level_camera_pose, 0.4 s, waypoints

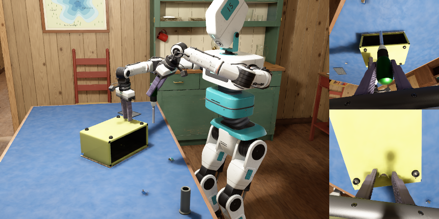R -199 657 1759, 7 100 5, -60 0 80, 40. L -55 450 1554, -48 83 28, -50 0 -86, 38. Base. Camera 829, 0 33 95, 100 -1 0
R450664690507600505440500580040 L486613639452583528450500414038 B500500500

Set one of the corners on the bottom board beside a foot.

R451664690507600505440500580030 L486612639452583528450500414000
